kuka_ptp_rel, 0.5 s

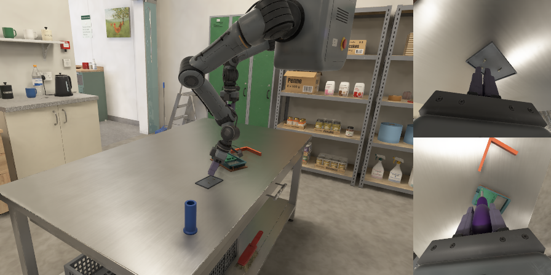R joints 87 27 -110 98 -69 -5 52, 458 -133 260, 0 0 -100, -95 -30 0, 34. L joints 62 13 -130 90 -56 -47 -148, 334 153 41, 29 24 -93, -64 77 0, 8. Torso joints 595. Base. Camera -387 1042 561, 62 -73 -29, -76 -65 3

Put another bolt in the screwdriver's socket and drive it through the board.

R: GRIP(24.2)
L: PTP_REL {A1 -0.69, A2 -0.49, A3 -0.72, A4 -1.57, A5 1.65, A6 0.29, A7 -1.06}
L: GRIP(9.0)
